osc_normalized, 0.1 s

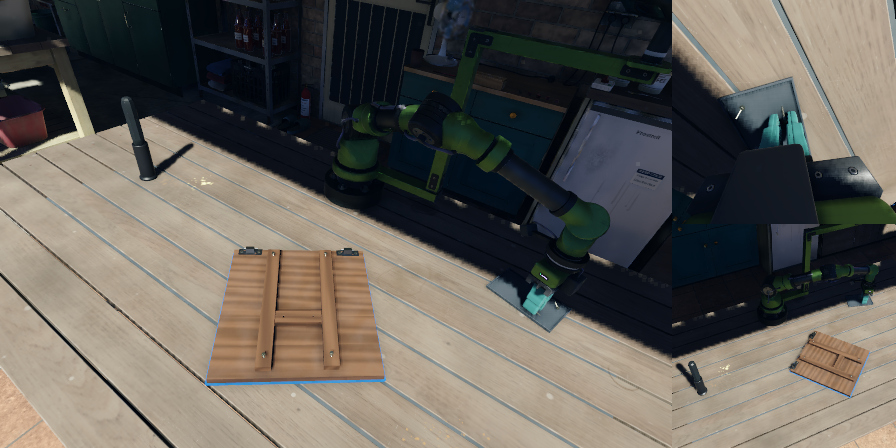R 126 525 20, 0 0 -100, 93 -37 0, 12. Camera 792 431 593, -67 -40 -62, -57 82 8

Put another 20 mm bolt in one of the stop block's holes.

[0.003, 0.001, -0.011, 0.000, 0.000, 0.000, 0.75]
